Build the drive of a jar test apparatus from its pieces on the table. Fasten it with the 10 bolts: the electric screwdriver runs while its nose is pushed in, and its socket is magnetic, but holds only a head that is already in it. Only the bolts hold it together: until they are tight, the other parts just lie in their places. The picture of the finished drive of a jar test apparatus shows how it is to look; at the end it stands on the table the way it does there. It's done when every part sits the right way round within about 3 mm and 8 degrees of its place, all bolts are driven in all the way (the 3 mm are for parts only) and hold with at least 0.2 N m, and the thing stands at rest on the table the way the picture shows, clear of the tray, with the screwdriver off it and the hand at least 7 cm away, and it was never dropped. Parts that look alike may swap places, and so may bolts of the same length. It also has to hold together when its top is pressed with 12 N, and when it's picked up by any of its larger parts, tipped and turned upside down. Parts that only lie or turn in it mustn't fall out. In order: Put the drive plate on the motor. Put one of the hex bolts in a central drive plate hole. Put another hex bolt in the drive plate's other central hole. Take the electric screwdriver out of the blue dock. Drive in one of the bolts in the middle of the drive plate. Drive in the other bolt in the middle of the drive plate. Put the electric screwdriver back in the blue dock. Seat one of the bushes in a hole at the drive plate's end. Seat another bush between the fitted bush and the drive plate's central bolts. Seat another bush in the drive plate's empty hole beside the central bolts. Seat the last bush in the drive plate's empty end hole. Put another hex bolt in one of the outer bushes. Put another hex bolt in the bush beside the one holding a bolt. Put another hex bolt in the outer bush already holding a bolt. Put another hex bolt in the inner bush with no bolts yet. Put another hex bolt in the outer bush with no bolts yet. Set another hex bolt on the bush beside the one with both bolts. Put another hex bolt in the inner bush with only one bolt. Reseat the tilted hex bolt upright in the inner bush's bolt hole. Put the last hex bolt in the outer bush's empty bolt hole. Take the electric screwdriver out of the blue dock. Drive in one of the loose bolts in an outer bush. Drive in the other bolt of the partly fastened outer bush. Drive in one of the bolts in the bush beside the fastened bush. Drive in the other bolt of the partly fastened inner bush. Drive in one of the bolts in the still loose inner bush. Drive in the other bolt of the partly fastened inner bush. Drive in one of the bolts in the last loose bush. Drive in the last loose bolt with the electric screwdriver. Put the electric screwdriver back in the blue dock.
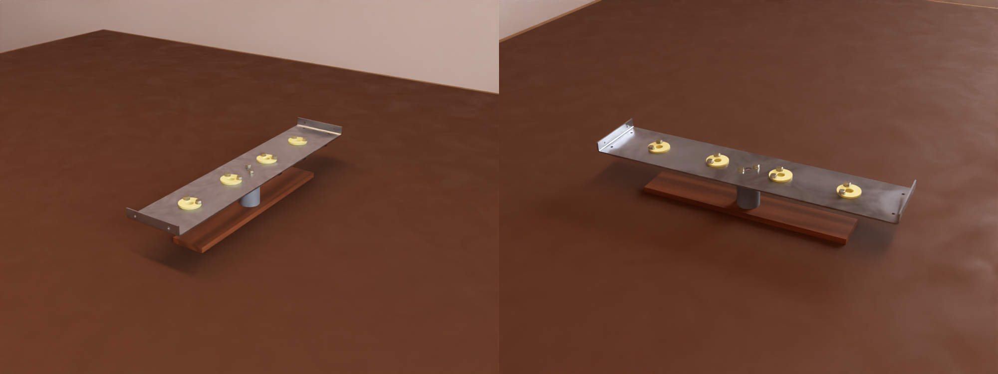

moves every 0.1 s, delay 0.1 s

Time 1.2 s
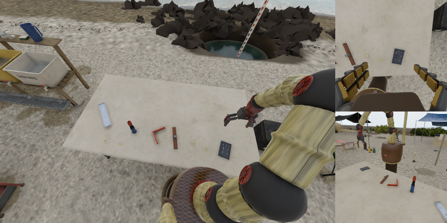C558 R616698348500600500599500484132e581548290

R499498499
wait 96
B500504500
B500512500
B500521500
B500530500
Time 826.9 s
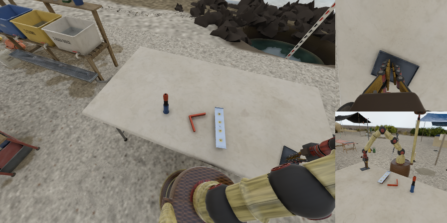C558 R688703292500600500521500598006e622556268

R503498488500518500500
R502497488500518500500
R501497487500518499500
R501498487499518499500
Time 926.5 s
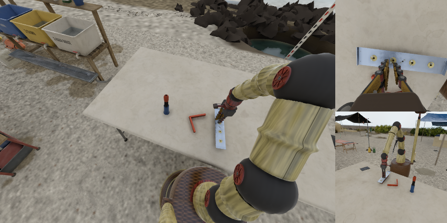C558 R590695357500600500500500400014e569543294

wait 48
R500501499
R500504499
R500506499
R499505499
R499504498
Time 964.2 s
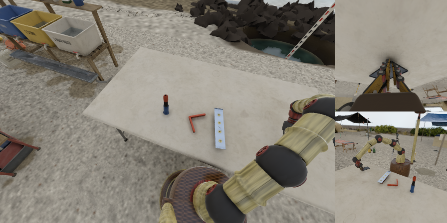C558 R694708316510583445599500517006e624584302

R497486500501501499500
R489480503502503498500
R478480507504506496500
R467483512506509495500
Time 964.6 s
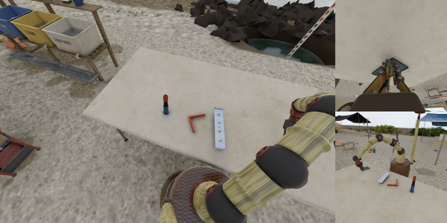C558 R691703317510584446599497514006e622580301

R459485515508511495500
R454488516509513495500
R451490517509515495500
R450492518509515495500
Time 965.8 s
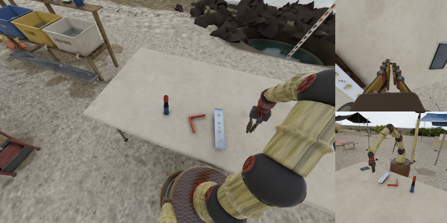C558 R633694339506597476585483450006e589552295

R449493518510516499500
R450493518509516500500
R452494518508515501500
R456495517508514501500
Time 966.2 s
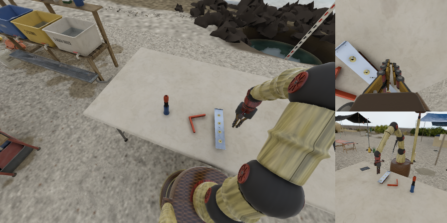C558 R612692347504599488570489430006e578546292

R459497514508514501500
R463499512507512501500
R468501510506510502500
R476504508505508502500
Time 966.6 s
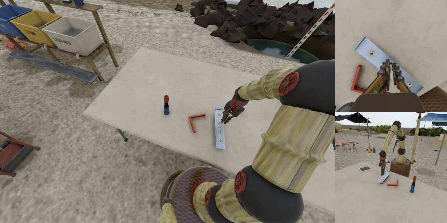C558 R595691353503600497556496417006e570543289

R483508506503506501500
R491511503502503501500
R496511501
R500506500
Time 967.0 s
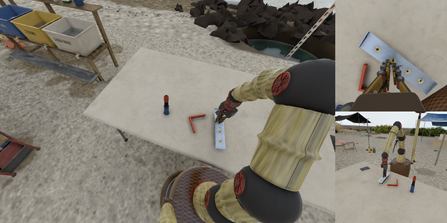C558 R589695355501600501550500413006e568544291

hold
hold
hold
hold
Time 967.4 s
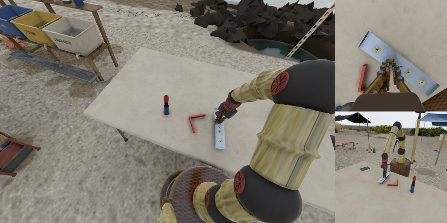C558 R589697355501600502550501413006e568545292

hold
hold
hold
hold
hold
R500499499
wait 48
R500500499
R500501499
R500502498
R500501498
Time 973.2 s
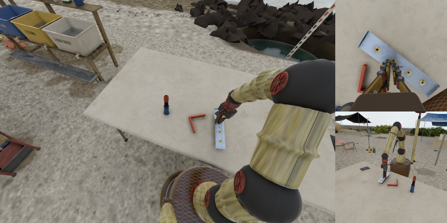C558 R589697355501600501550501413006e568545292

R500500499501501501500
hold
R501499499500500500500
R501499500
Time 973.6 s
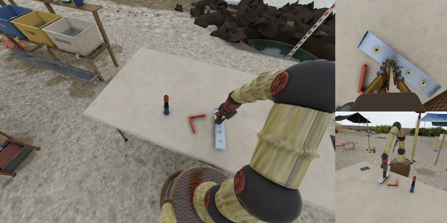C558 R589698355500600502549502413006e569545292

R500499500501500498500
R500499499502500496500
R499500497504500493500
R497500498505500492500
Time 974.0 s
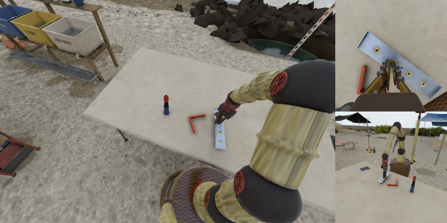C558 R589698355503600503550501413006e568545292

R497499498504500494500
hold
hold
hold
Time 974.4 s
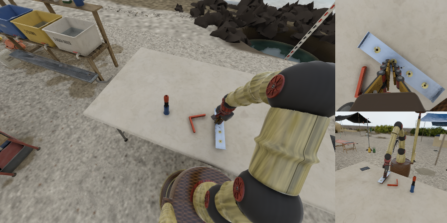C558 R589699355511599508550502413006e565544290

hold
R500499499
hold
hold
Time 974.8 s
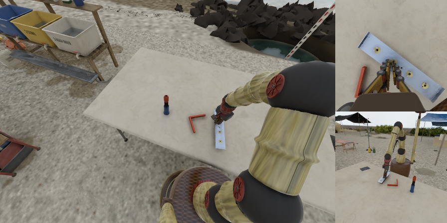C558 R589699355511599508550502413006e565544290

R501499499500500500515
R501499499500500500504
R500499499
hold
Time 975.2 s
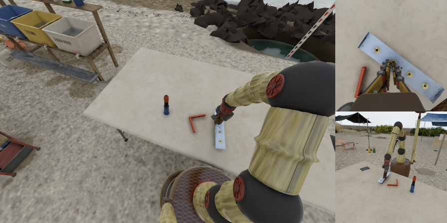C558 R589699355511599508550501413006e565545290

hold
hold
hold
hold
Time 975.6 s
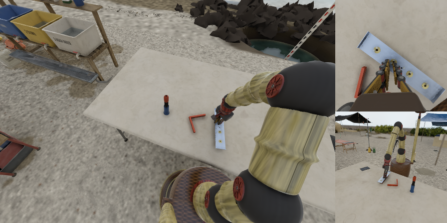C558 R589699355511599508550501413010e565545290

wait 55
R501497499500500500504
R501490498500499500500
R504483497500497500500
R514482492499492500500
R524486487498486500500
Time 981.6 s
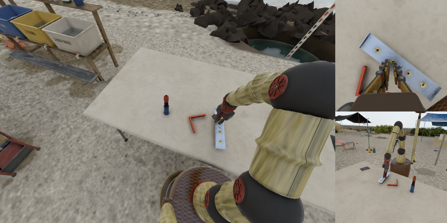C558 R589696355511599508551501414014e565543287

R529492485497483500500
R530497484497482500500
R529499483497482499500
R529499482497482499500
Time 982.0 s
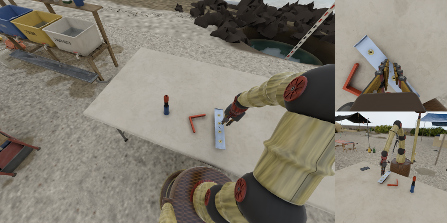C558 R600692349509599507570499428014e569541284

R528500482497482499500
R528501482498482499500
R529501482498482499500
R529501482497482499500
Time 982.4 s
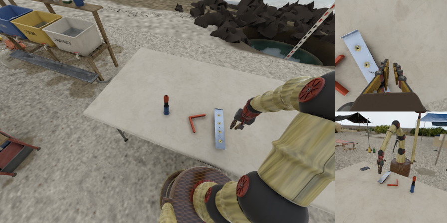C558 R613693342508599506586497449014e575541281

R529500483497482499500
R529500483498482499500
R529501483498482499500
R528501483498482499500
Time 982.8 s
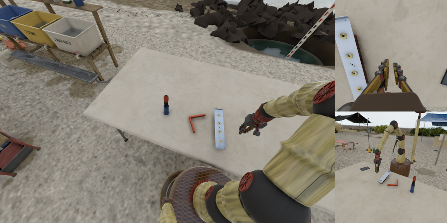C558 R625694335507600505596495474014e581542280

R529501484498482500500
R529501483498482500500
R529501483498482499500
R528500482498482499500
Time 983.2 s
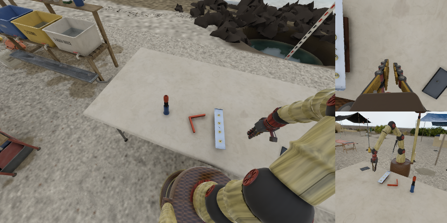C558 R638695328505600504600495501014e589544278

R528500482498482499500
R529500483498482499500
R528502483498482500500
R529501483498482500500
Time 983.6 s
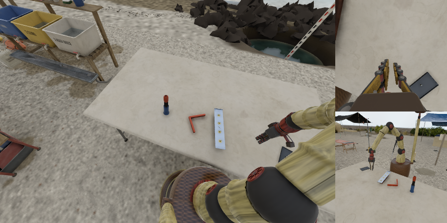C558 R651696321504600503596495528014e595546276

R529501482498482500500
R529501483499482499500
R528502483499482500500
R527502483498481500500
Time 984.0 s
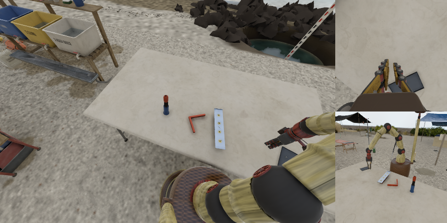C558 R664697314503600502585496552014e603549275

R528502483498481500500
R527502484499482500500
R528502484499483500500
R528503483499482500500
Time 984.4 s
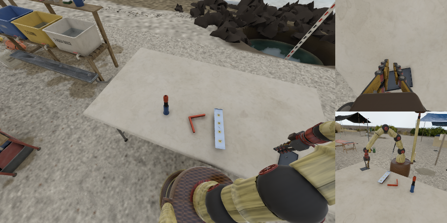C558 R676699307501600501567498574014e611554273

R529506484499482500500
R527509486499483500500
R522511489500486500500
R515512492500490500500
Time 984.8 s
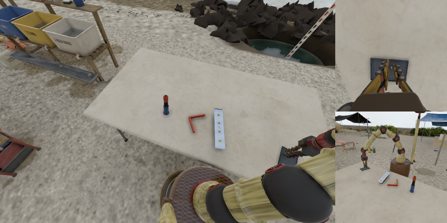C558 R689702301500600500546500589014e619560271

R507512495
R501510498500499499500
R498505499
hold
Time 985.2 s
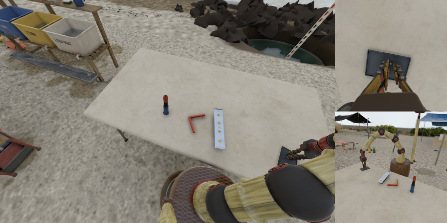C558 R693708299499600500538500593014e624564271

R499498500
hold
hold
hold
R499498499
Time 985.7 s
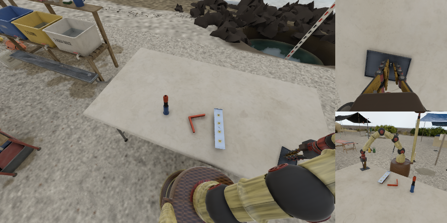C558 R693708299500600500538500593014e624564271

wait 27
R499499499
R500502498
R501504498
R500504498
R500502499
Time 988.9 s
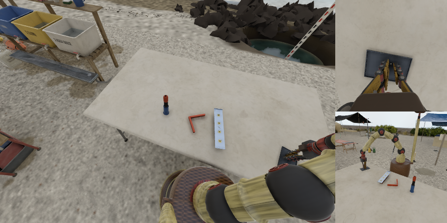C558 R694710299500600500538500593014e625565271

hold
R499500499500500499493
hold
R499500499500500500500
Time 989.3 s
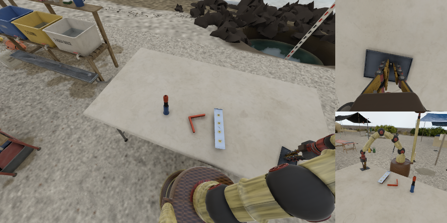C558 R694711298500600500538500593014e625566271

hold
R500499500
hold
hold
hold
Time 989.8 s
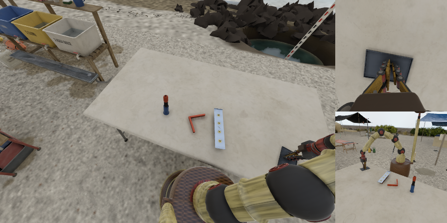C558 R694711298500600500538500593006e625566271

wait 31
R499497500500501500500
R499492500500503500500
R499489502500506500500
R499490505500511499500
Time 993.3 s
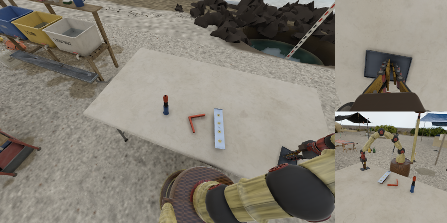C558 R694709299500600500541500591006e625566271

R500494507500515500500
R500497509500517500500
R500498509500518500500
R500498509500518500500
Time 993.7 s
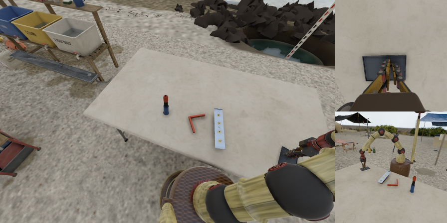C558 R694708302500600499560500580006e624565273

R500497509500517500500
R500498509500517500500
R500498509500518499500
R501499508501518499500
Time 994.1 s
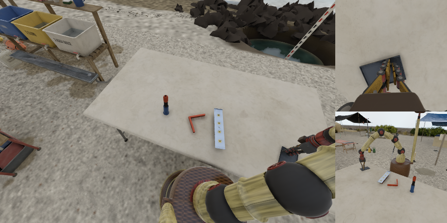C558 R694707306500600499579501562006e624566275

R501498508501517500500
R501498508500517500500
R501498509500518500500
R501498510500517500500
